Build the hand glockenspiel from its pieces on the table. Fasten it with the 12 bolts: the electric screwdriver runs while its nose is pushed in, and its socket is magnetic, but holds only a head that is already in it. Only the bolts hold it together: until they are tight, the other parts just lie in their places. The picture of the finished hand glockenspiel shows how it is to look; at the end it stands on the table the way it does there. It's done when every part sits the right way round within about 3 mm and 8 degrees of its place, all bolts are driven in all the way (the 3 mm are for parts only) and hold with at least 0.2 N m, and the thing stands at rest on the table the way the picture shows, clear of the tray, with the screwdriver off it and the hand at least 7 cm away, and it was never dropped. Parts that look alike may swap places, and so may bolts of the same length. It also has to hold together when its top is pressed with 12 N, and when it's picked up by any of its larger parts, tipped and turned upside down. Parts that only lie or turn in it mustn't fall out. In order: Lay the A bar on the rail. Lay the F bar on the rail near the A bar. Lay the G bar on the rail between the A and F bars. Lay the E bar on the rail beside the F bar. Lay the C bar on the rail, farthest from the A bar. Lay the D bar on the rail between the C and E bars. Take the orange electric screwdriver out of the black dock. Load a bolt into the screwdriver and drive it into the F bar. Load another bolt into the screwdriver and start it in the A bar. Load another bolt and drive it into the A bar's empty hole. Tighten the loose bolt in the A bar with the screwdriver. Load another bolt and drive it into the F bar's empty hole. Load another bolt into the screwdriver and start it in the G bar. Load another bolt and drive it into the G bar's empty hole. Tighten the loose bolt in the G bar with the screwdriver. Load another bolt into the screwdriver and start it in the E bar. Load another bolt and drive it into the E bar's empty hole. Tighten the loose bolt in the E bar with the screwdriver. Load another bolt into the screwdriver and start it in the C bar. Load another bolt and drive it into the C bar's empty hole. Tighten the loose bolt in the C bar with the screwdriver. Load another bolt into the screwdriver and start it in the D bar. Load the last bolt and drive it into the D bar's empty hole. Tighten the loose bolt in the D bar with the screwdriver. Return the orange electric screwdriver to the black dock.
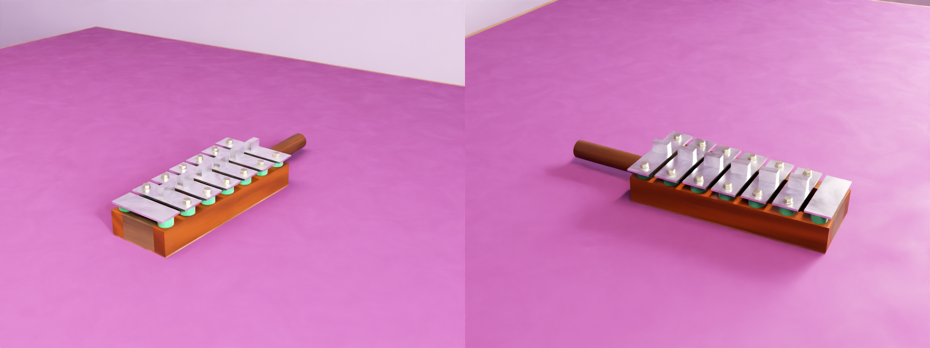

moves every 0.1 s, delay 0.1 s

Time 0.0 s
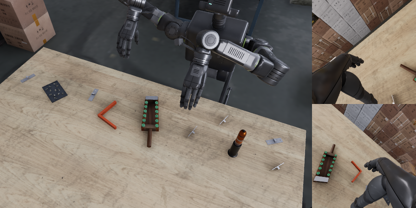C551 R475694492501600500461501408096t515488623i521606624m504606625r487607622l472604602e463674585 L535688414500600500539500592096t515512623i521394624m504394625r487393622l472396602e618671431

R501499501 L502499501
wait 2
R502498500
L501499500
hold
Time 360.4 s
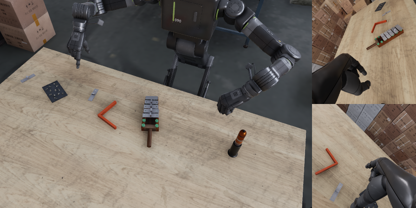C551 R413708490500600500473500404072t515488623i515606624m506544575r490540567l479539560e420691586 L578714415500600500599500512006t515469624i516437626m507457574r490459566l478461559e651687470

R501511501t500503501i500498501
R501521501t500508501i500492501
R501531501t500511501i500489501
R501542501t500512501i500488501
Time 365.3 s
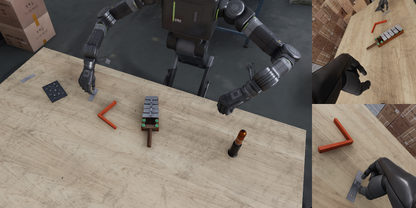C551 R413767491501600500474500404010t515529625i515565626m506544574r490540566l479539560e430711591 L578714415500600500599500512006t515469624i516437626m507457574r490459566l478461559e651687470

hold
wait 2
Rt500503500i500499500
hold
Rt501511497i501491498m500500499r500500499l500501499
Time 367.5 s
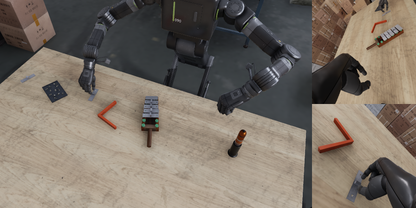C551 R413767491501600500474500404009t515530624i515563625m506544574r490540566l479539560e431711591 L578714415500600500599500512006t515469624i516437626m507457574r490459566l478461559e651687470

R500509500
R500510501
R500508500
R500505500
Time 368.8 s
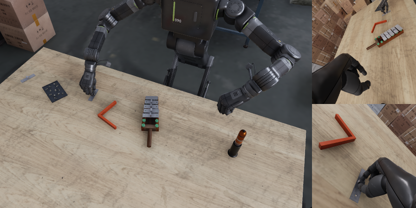C551 R413772491501600500474500404000t515536625i516556626m506544574r490540566l479539560e432713591 L578714415500600500599500512006t515469624i516437626m507457574r490459566l478461559e651687470

Rt500503499i500495498
Rt500505498i501493497m500500497r500501498l500500498
R500499500i501494497r500500497
R500497500t501507498i501497498m500500497l501500497
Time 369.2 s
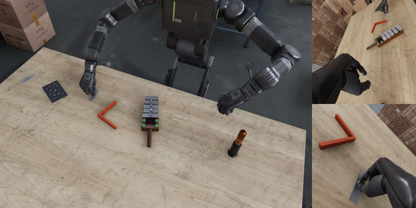C551 R413772491501600500474500404000t515534625i516552626m506544572r490540564l479539558e432713591 L578714415500600500599500512006t515469624i516437626m507457574r490459566l478461559e651687470

R500494500i500498498m500500497r500500497
R500492500m500500497r500500497l501501497
R500492500m500500497
R500493500m500500497r500501498
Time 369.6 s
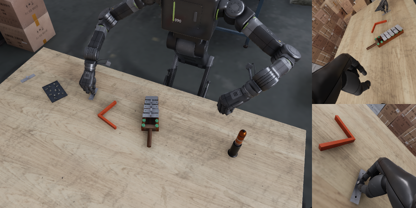C551 R413770491501600500474500404000t515534625i516552626m506544568r490540561l479540555e431712591 L578714415500600500599500512006t515469624i516437626m507457574r490459566l478461559e651687470

R500495500l500501499
R500497500l500501499
Rr500501499
hold
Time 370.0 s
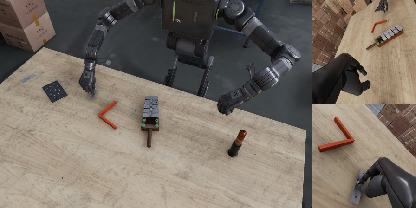C551 R413768491501600500474500404000t515534625i516552626m506544566r490541559l479541554e431712591 L578714415500600500599500512006t515469624i516437626m507457574r490459566l478461559e651687470

Ri500499499
Ri500499499
Rt502508498i501499499
Ri501499499
Ri500499499
Ri500499499
Ri500499499
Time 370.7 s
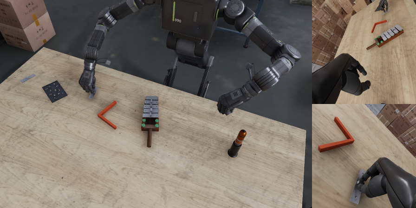C551 R413768491501600500474500404000t515534625i517552626m506544566r490541559l479541554e431712591 L578714415500600500599500512006t515469624i516437626m507457574r490459566l478461559e651687470

Ri500499499
Ri500499499
Ri500499499
Ri500499499
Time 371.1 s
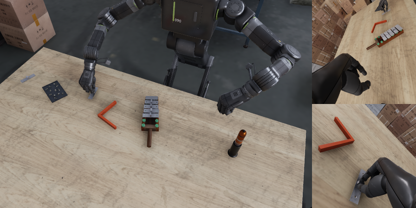C551 R413768491501600500474500404000t515534625i517552626m506544566r490541559l479541554e431712591 L578714415500600500599500512006t515469624i516437626m507457574r490459566l478461559e651687470

Ri500499499
Ri500499499
Ri500499499
Ri500499499
Ri500499499
Ri500499499
Ri500499499
Ri500499499
Ri500499499
Ri500499499
Ri500499499
Ri500499499
Ri500499499
Ri500499499
Ri500499499
Ri500499499
Ri500499499
Ri500499499
Ri500499499
Ri500499499
Ri500499499
Ri500499499
Ri500499499
Ri500499499
Ri500499499
Ri500499499
Ri500499499
Ri500499499
Ri500499499
R501495500500499500500i500499499
R502489500500497500500i500499499
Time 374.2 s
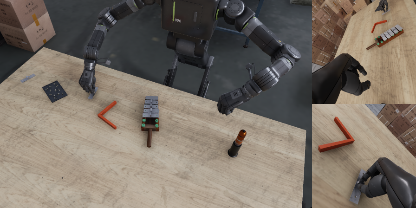C551 R413767490501600500475500403000t515534625i516552626m506544566r490541559l479541554e431712591 L578714415500600500599500512006t515469624i516437626m507457574r490459566l478461559e651687470

R504478498500493500500i500499499
R507468496500489500500i500499499
R510458494500485499500i500499499
R512452493500483499500i500499499
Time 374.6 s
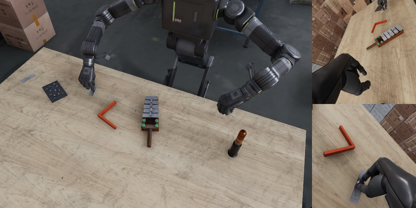C551 R416757489501600500488500401000t515534625i516552626m506544566r490541559l479541554e427706591 L578714415500600500599500512006t515469624i516437626m507457574r490459566l478461559e651687470

R515451491500481500500i500499499
R519457489500481500500i500499499
R526465484500480500500i500499499
R532476480500480499500i500499499
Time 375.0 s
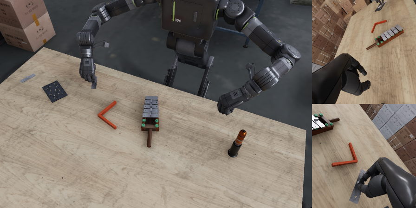C551 R425738483500600500518500402000t515534625i516552626m506544566r490541559l479541554e424702584 L578714415500600500599500512006t515469624i516437626m507457574r490459566l478461559e651687470

R538487475500481499500i500499499
R542495472500481500500i500499499
R544498471500481500500i500499499
R544498471500481500500i500499499
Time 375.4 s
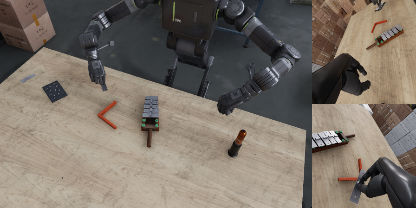C551 R440736473500600501541501409000t515534625i516552626m506544566r490541559l479541554e426707569 L578714415500600500599500512006t515469624i516437626m507457574r490459566l478461559e651687470

R545497471500481500500
R546497469500480500500
R545497469500480500500i500499499
R543497469499481499500i500499499
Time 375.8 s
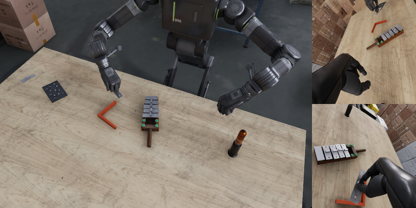C551 R458735460500600502565501424000t515534625i516552626m506544566r490541559l479541554e432709550 L578714415500600500599500512006t515469624i516437626m507457574r490459566l478461559e651687470

R543498470499481499500i500499499
R543499470499481500500i500499499
R544500470500481500500i500499499
R544502470500481500500i500499499
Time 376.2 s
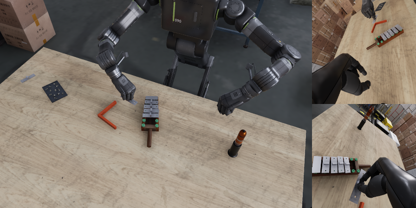C551 R476735448500600501583501444000t515534625i516552626m506544566r490541559l479541554e442708531 L578714415500600500599500512006t515469624i516437626m507457574r490459566l478461559e651687470

R541506472500481500500i500499499
R537512475499481500500i500499499
R529523480499481500500i500499499
R523533486499481500500i500499499
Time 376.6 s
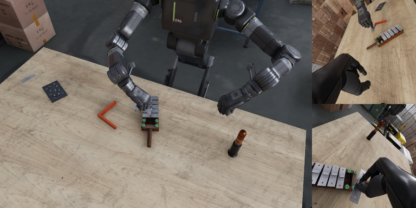C551 R491741437500600501595501469000t515534625i516552626m506544566r490541559l479541554e456704516 L578715415500600500599500512006t515469624i516437626m507457574r490459566l478461559e651687470

R516539489499483500500i500499499
R512540490499485500500i500499499
R508534493499489500500t500508498i500499499
R505526497499492500500i500499499
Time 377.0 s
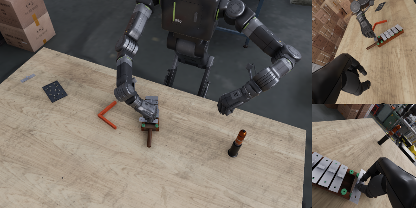C551 R497758432500600501600500491000t515534625i516552626m506544566r490541559l479541554e469702507 L578715415500600500599500512006t515469624i516437626m507457574r490459566l478461559e651687470

R502516499i500499499
R500508501i500499499e504495496
R499502502500500501500i500499499
Rt501508498i500499499
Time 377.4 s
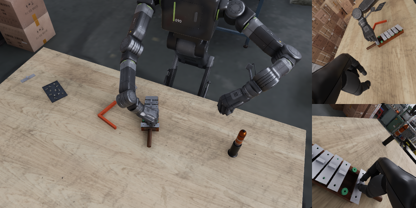C551 R497762432499600501600501493000t515534625i516552626m506544566r490541559l479541554e472700505 L578714415500600500599500512006t515469624i516437626m507457574r490459566l478461559e651686470

Ri500499499
Ri500499499
Ri500499499
Ri500499499
Ri500499499
Ri500499499
Ri500499499
Ri500499499
Ri500499499
Ri500499499
Rt502508498i501499499
Ri501499499
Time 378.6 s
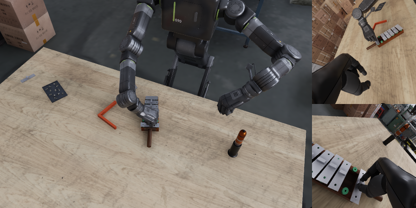C551 R497762432499600501600501493000t515534625i516553626m506544566r490541559l479541554e472700505 L578715415500600500599500512006t515469624i516437626m507457574r490459566l478461559e651686470

Ri500499499
Ri500499498
hold
Rt501508497
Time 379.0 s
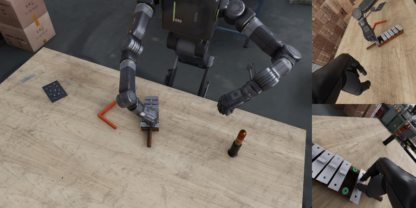C551 R497762432499600501600501493000t516536625i516555626m506544566r490541559l479541554e472700505 L578714415500600500599500512006t515469624i516437626m507457574r490459566l478461559e651686470

Ri501495498
Rt500505498
Rt500504499
hold
